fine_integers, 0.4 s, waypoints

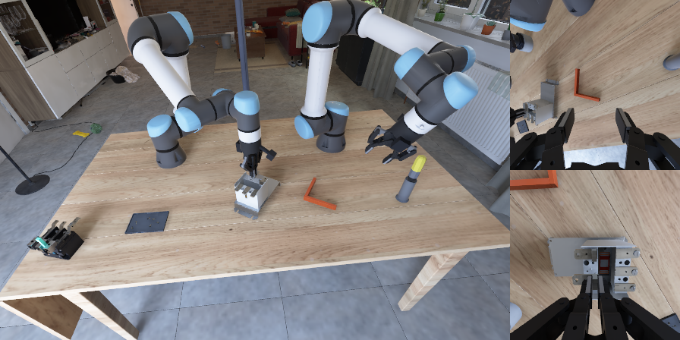R 402 -8 164, 0 1 -100, 81 -58 -1, 7. L 489 406 259, -33 -29 -90, 42 81 -41, 60. Camera 1102 -23 760, -76 2 -65, 8 100 -6
40161,-843,16411,-27854,-14350,-65,688,48936,40629,25887,-7136,-27428,5388,5993

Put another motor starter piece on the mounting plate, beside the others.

40159,-845,16411,-27854,-14351,-65,20,48226,48046,26142,-139,-29324,2470,5992
